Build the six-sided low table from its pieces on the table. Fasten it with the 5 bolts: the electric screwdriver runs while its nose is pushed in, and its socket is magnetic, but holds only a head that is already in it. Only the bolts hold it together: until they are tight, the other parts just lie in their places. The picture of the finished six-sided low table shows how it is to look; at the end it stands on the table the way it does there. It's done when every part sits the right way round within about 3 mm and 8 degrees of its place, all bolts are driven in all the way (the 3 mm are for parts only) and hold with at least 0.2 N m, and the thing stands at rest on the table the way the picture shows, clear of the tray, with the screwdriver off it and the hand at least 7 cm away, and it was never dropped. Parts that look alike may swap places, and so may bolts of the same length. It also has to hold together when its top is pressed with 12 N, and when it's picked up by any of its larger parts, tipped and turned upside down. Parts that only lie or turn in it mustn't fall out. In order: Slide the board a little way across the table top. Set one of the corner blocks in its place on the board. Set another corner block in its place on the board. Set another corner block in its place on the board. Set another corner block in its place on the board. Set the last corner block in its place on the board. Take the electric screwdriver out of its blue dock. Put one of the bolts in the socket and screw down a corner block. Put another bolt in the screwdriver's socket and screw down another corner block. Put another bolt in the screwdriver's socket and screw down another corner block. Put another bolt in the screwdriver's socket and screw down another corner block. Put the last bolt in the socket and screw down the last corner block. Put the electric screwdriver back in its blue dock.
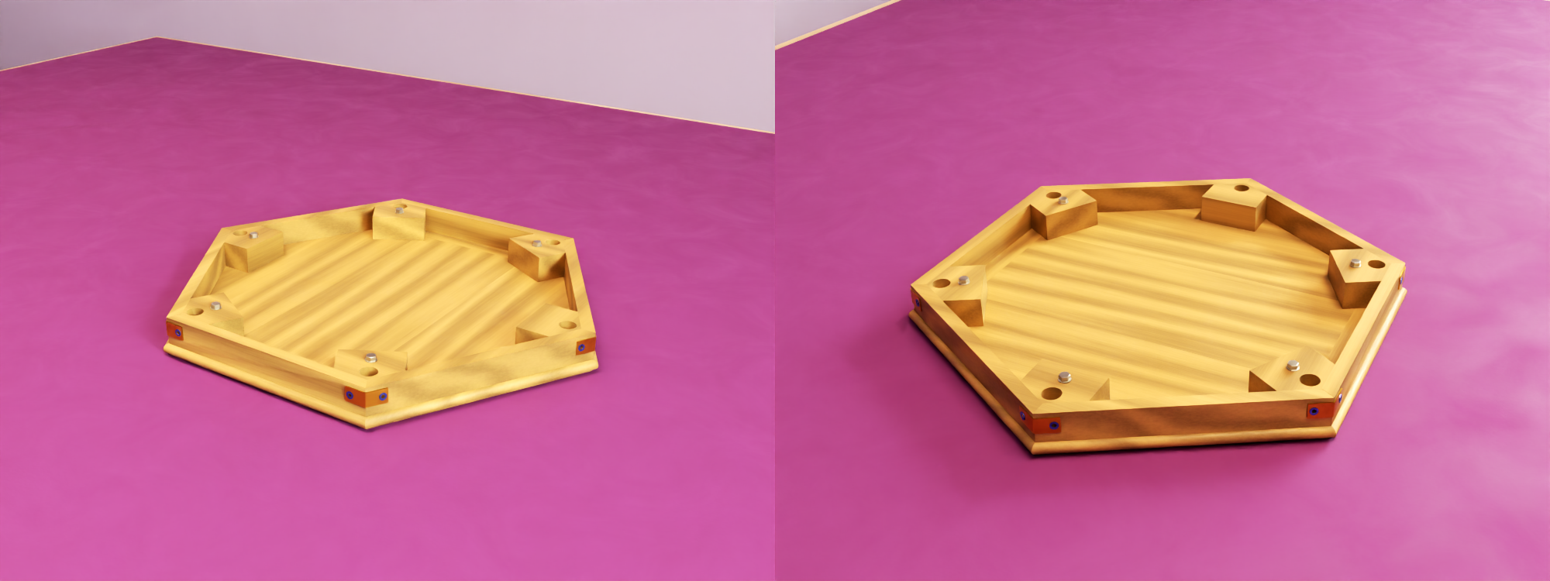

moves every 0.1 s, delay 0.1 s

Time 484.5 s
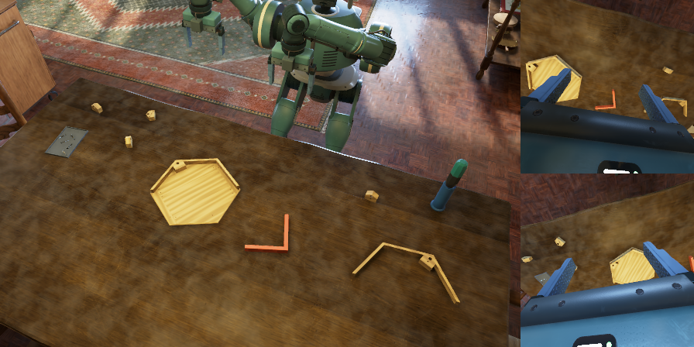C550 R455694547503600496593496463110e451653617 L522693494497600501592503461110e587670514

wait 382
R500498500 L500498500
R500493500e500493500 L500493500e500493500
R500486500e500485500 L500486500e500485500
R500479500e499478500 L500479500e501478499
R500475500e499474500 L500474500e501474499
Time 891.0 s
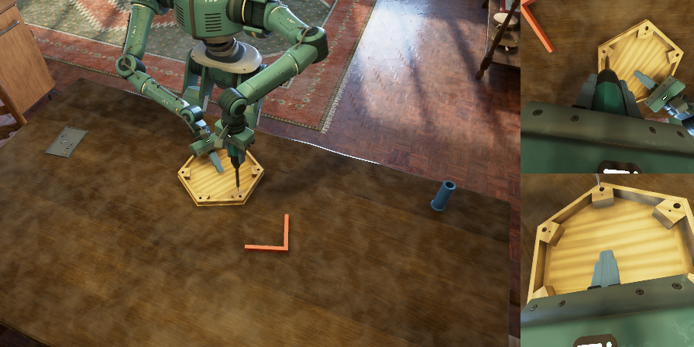C550 R468773478541569441420496441000e383719558 L483728458503600499421503562034e537661506

R500505500
hold
R499505501
hold
hold
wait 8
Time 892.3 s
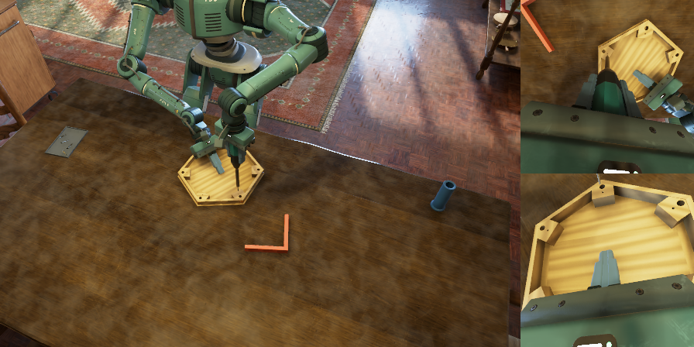C550 R468774478541569440420496440000e383720558 L483728459503600499421503562034e537661506

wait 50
L500501499
L500503499
L500505500
L500505500
L500505499
L500505499
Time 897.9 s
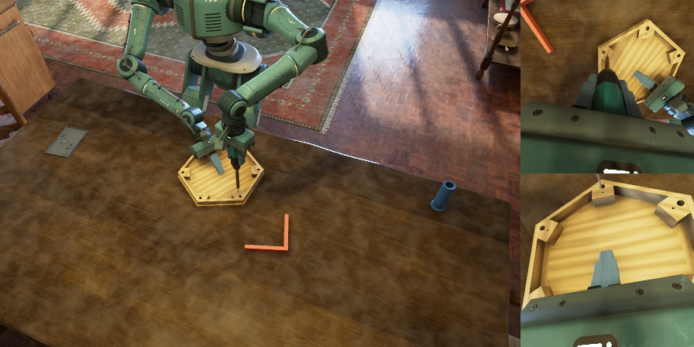C550 R468774478541569440420496440000e383720558 L483730458503600499421503562034e537662506

L499504500
L499502500
L500501500
L500501500
L500501500
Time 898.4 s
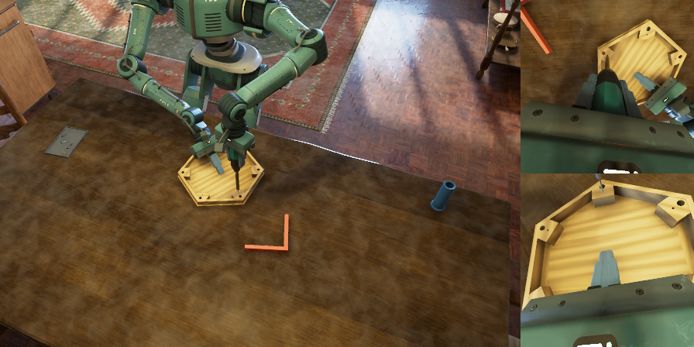C550 R468774478541569440420496440000e383720558 L483732458503600499421503562034e536663505

L500501500
hold
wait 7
L500501499
L500503499
R498505500 L500505500
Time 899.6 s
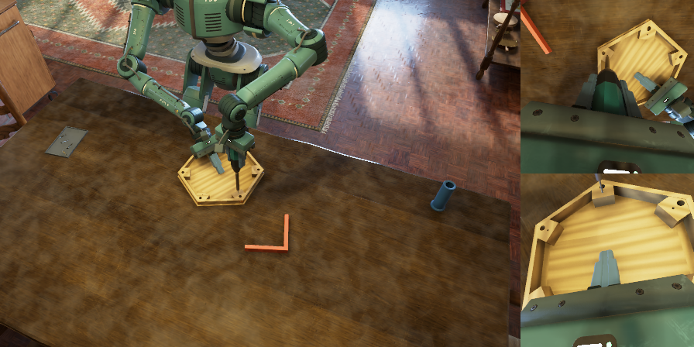C550 R468774478541569440420496440000e383720558 L483733458503600499421503562034e536663505

L500506500
L500506500
L500506499
L500505499
L500506500
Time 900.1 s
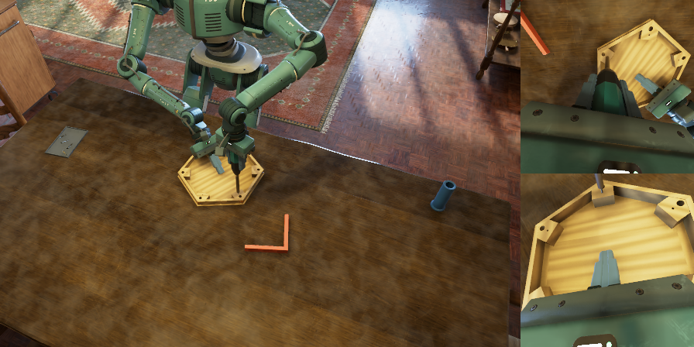C550 R468774478541569440420496440000e383719558 L483736458503600499421503562034e536665505

L500506500
hold
L500505499
L500505499
L501506500
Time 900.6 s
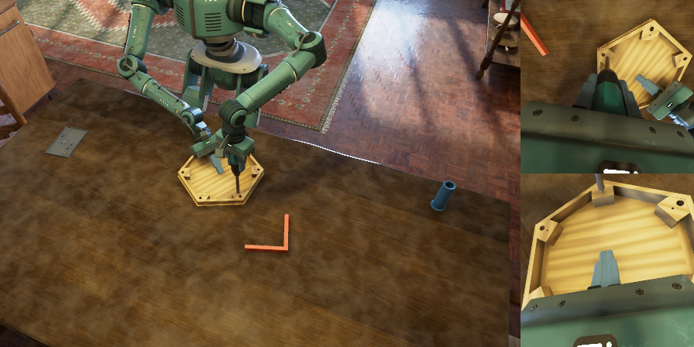C550 R468774478541569440420496441000e383719558 L483737458503600499421503562034e536665505

hold
hold
hold
L500505499
L500506499
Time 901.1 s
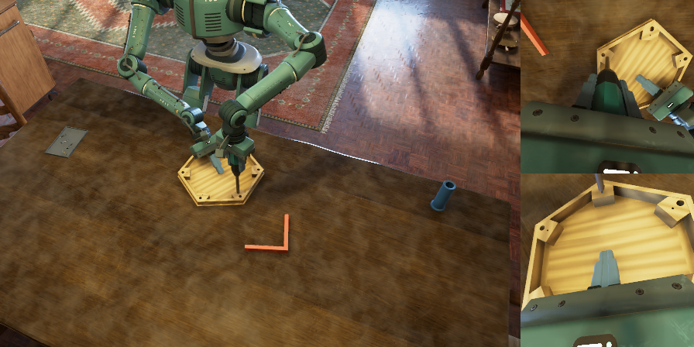C550 R468774478541569440420496441000e383719558 L483738458503600499421503562034e536665505

hold
hold
hold
hold
L501506500
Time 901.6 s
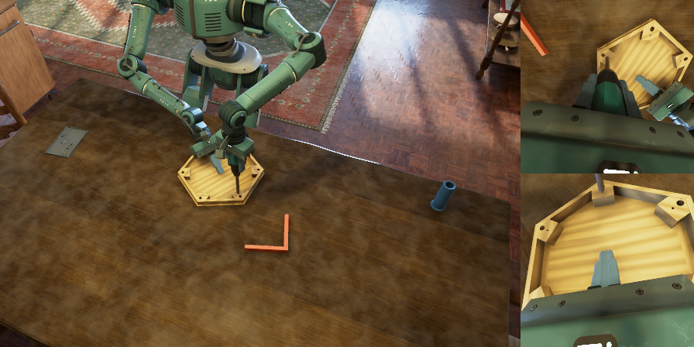C550 R468774478541569440420496441000e383719558 L483738458503600499421503562034e535665505

hold
hold
hold
hold
hold
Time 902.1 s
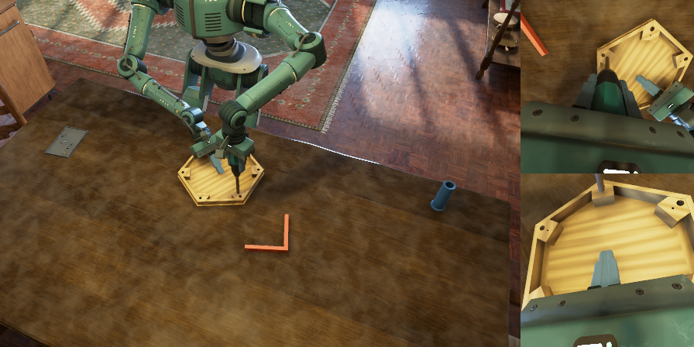C550 R468774478541569440420496441000e383719558 L483738458503600499421503562034e536665505

L500506499
hold
hold
hold
hold
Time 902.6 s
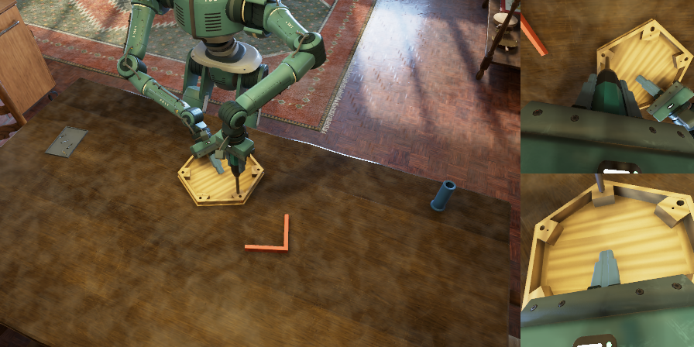C550 R468774478541569440420496441000e383719558 L483738458503600499421503562034e535666505

hold
L501506500
hold
hold
hold
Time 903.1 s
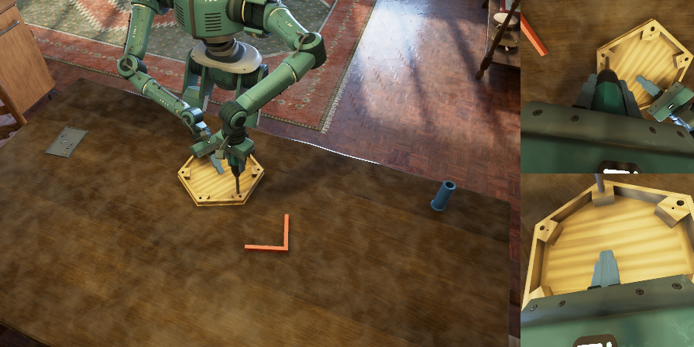C550 R468774478541569440420496441000e383719558 L483739458503600499421503562034e536666505

hold
L500506499
hold
hold
hold
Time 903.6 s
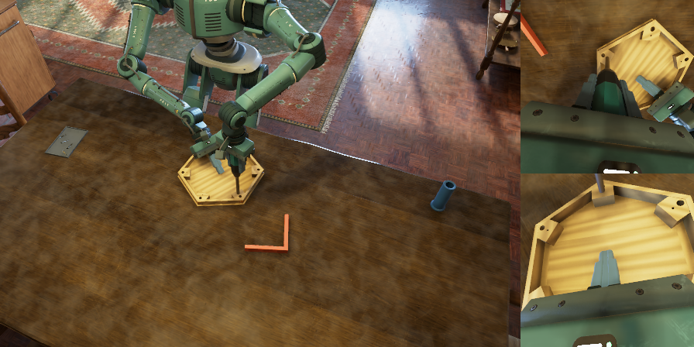C550 R468774478541569440420496441000e383719558 L483739458503600499421503562034e535666505

hold
hold
L501506500
hold
hold
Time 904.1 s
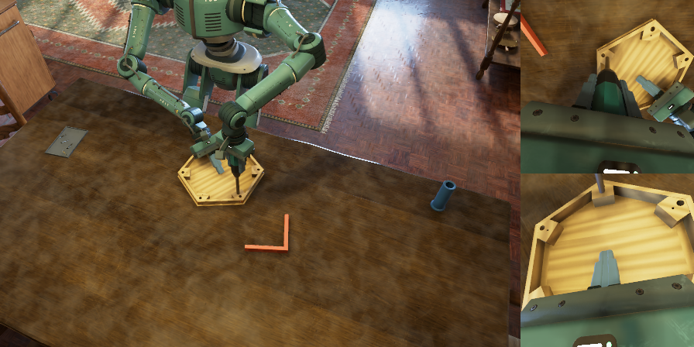C550 R468774478541569440420496441000e383719558 L483739458503600499421503562034e535666505

hold
hold
L500506499
hold
hold
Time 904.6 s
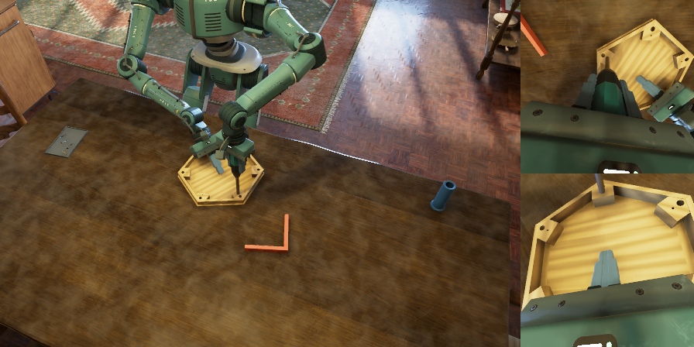C550 R468774478541569440420496441000e383719558 L483739458503600499421503562034e535666505

hold
L501506500
hold
hold
hold
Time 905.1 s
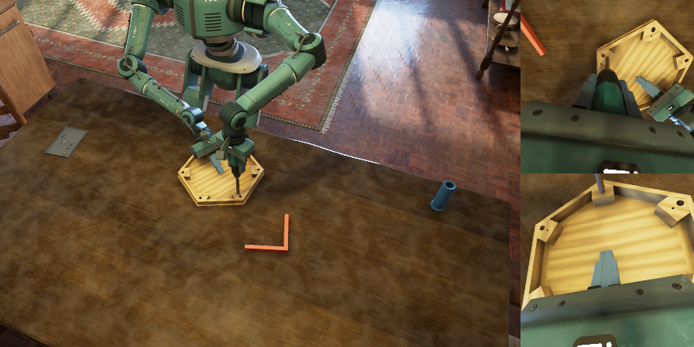C550 R468774478541569440420496441000e383719558 L483739458503600499421503561034e536666505

hold
L500506499
hold
hold
hold
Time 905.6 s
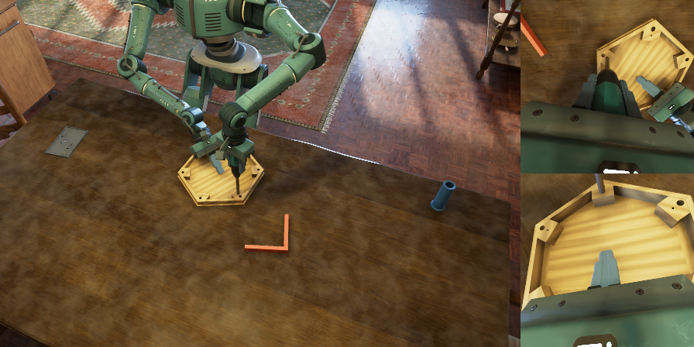C550 R468774478541569440420496441000e383719558 L483739458503600499421503562034e535666505

hold
hold
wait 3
Le508578506
Re501503501
Le509562507
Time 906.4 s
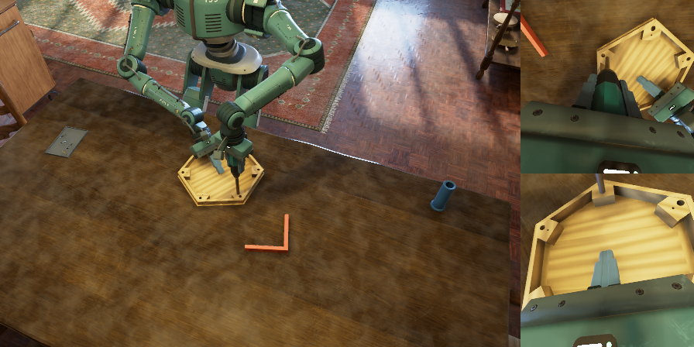C550 R468774478541568440420496440000e383720558 L482739459507600499423506563034e535670504

L506507498
L504507499
hold
hold
hold
hold
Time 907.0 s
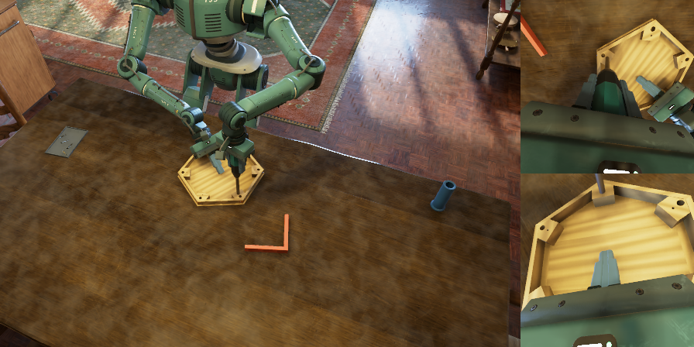C550 R468774478541569440420496440000e383720558 L483739458503600499421503562034e537685506

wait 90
L501505500
L501503500
L501501499
L501497499
L500492500
L500485500
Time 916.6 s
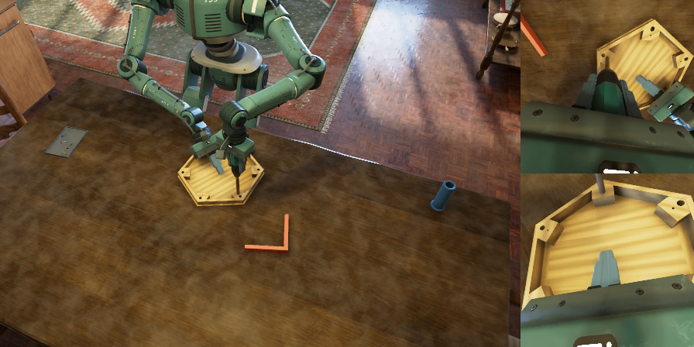C550 R468774478541569440420496440000e383720558 L483738458503600499421503562034e537685506

L500476499
R498504501 L500476499
R498502501 L499479499
R498497501 L500484500
R498491500 L500488501
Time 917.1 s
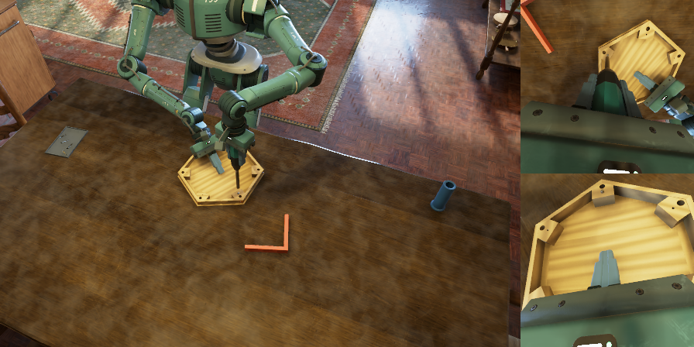C550 R468774478541569440420496440000e383720558 L483729458503600499421503562034e537681505

R498482500501500500500 L498492502
R496477501501501500518 L495493504501501501500
R489477503503502500500 L490492509502502502500
R481480506505504499500 L485489514503503503500
R471484508507507498500 L478485520504504504500
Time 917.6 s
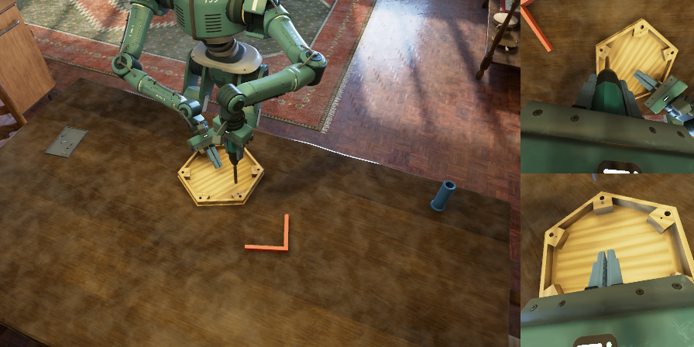C550 R466766478540571442419498442007e379716557 L481725460502600501422501563034e537680505

R462490510509509497500 L473482526505505505500
R455495513511510497500 L468482530505506505500
R451497514512511497500e466495517 L465483532506507506500
R450498515513511497500 L463486533507507507500
R449499514513512497500 L463488535507507508500
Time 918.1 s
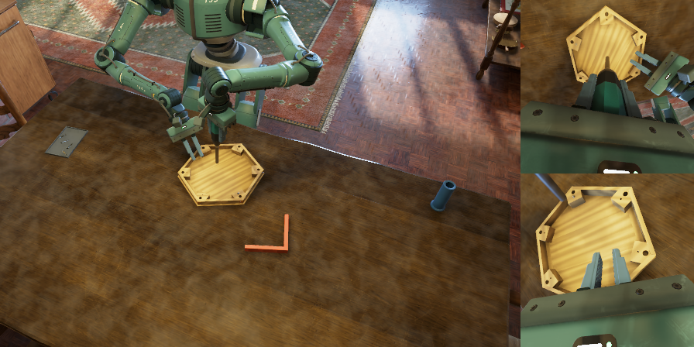C550 R448761483535577447412509454018e363713562 L468717472495600508428491569034e533679503

R448499514512512498500 L463492535506507508500
R449500515512512498500 L465494533506506507500
R449500515512513498500 L469497528505505506500
R450500515511513498500 L475498522504504505500
R451501515511513499500 L483499515503503504500
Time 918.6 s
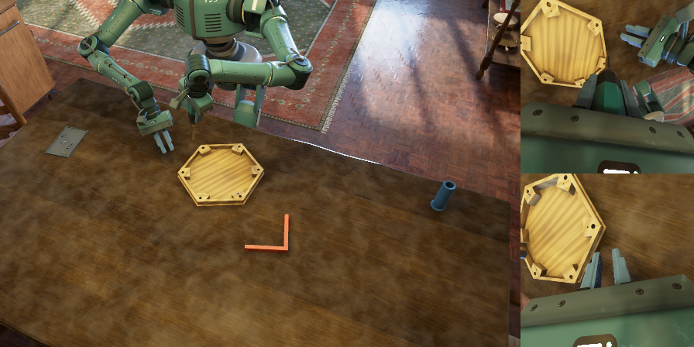C550 R418761491528587459404522480018e347709572 L448713490483596521440473575034e525681501

R450501515511514500500 L490499510502502503500
R449502515511514500500 L496499504
R449502515511514500500
R449502515510514500500 L500499500
R449503515510514500500
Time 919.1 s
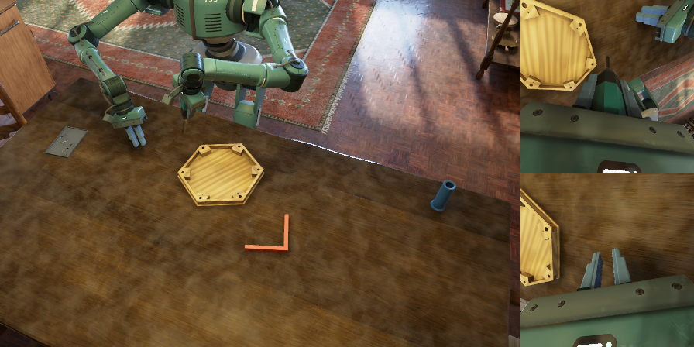C550 R391762499520593471403524509018e337704583 L443713495479595524443468576034e523682500

R449504515510515501500
R449503515510515501500
R449504515509515502500
R448505515509515502500
R449505515508514502500
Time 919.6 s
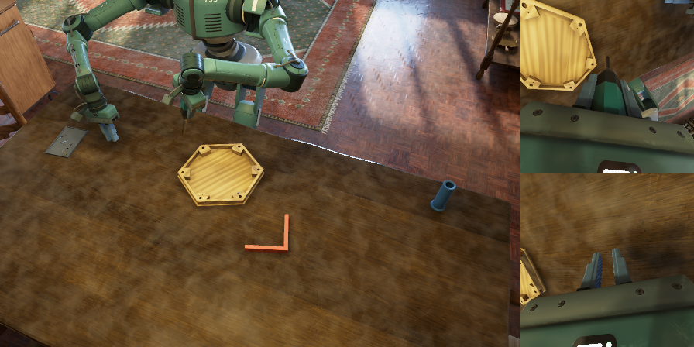C550 R363764507513598483409519538018e331700592 L443713495479595524443468576034e523682500

R449505515508515503500
R450506515508515503500
R449506515508515504500
R449506514507515504500
R452507514507514504500
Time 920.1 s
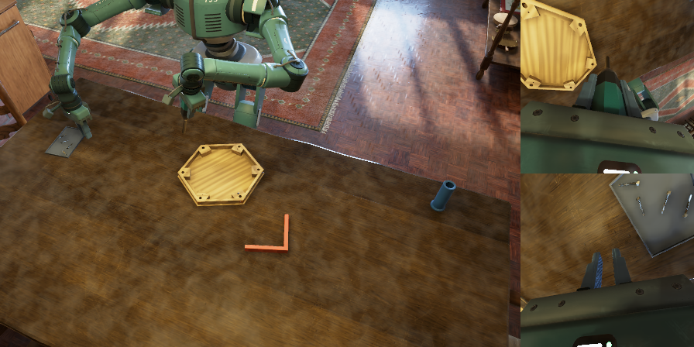C550 R336767515505600495422507562018e328697597 L443713495479595524443468576034e523682500

R459509512506512503500
R467510510505510503500
R477511507503507503500e501499496
R486510504502505502500
R493508501
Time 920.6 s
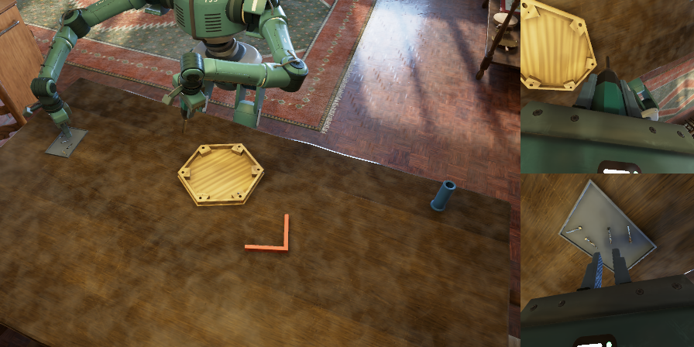C550 R316772522500600504436497577018e328697596 L443713495479595524443468576034e523682500

R498506500
hold
R500501500
hold
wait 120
R500500500500500500492
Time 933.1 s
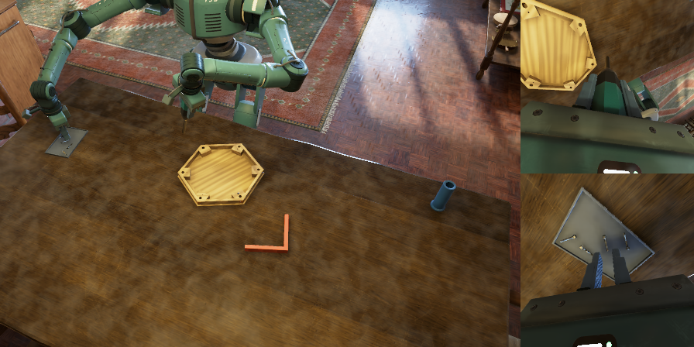C550 R314775522499600505438496578018e329698595 L443713495479595524443468576034e523682500

R499501500
R498502499500501500500
R498503499
R497504498500501500500
R497504498500501500500
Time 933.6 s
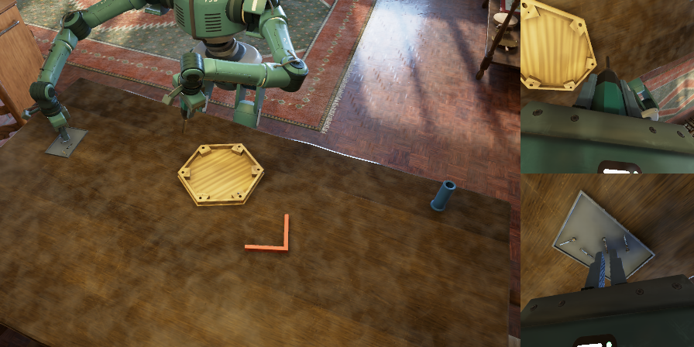C550 R313776522499600505439496579010e329698594 L443713495479595524443468576034e523682500

R497504497500501500500
R497504498500501500500
R497504498500501500500
R498505499
R499505499
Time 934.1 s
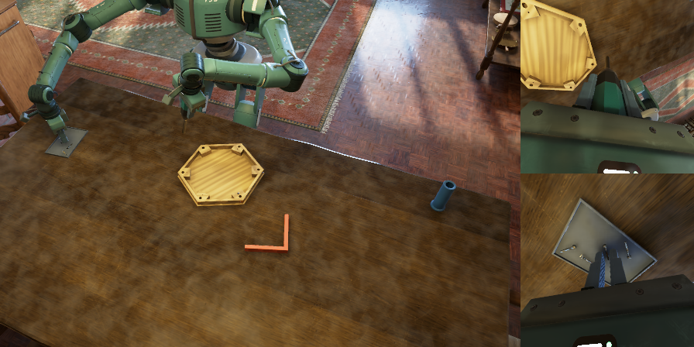C550 R311778521500600505440496580010e330699592 L443713495479595524443468576034e523682500

R499505500
R499505500
hold
R501502500
R501502500500501500490
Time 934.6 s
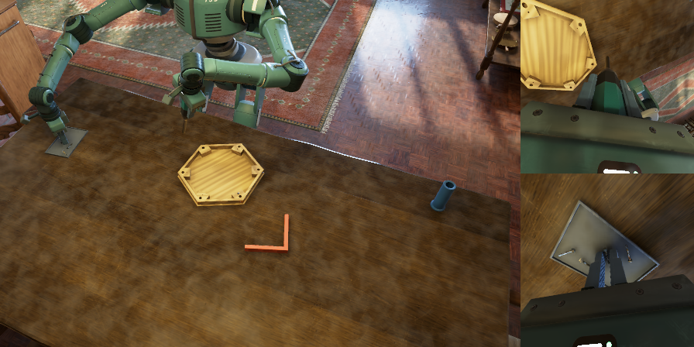C550 R311780520500600505440496580010e331700591 L443713495479595524443468576034e523682500

hold
R500502501500500500500
hold
hold
hold
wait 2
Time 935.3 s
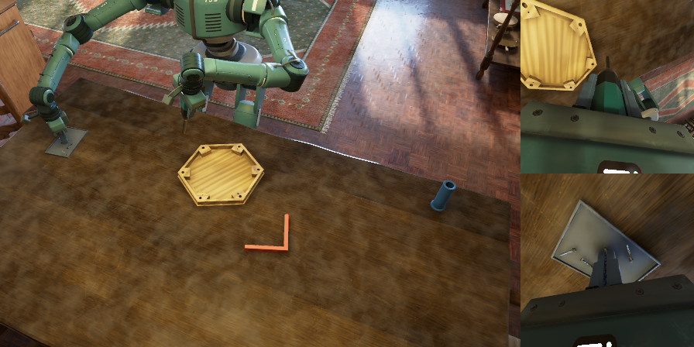C550 R311780520500600505441496580002e331700591 L443713495479595524443468576034e523682501

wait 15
R499500501
R500497501
R500491501
R501485499499499500500
R507482498498497499500
R515480497497494497500
R524481496495490496500
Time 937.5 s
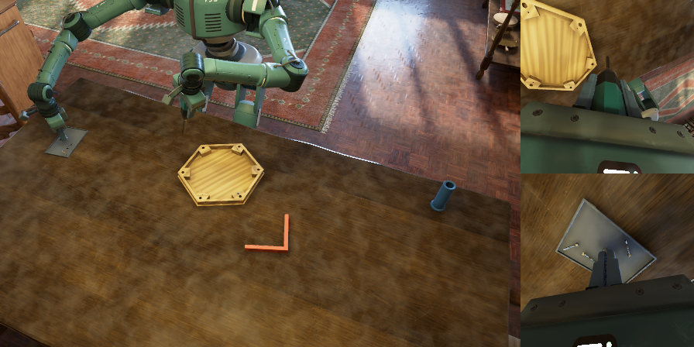C550 R312776520499600504440496580002e330698593 L443713495479595524443468576034e523682500

R533484495492486495500
R542487494489482493500
R549489493487479492500
R553491492486478493500e497500513
R553491492486479494500
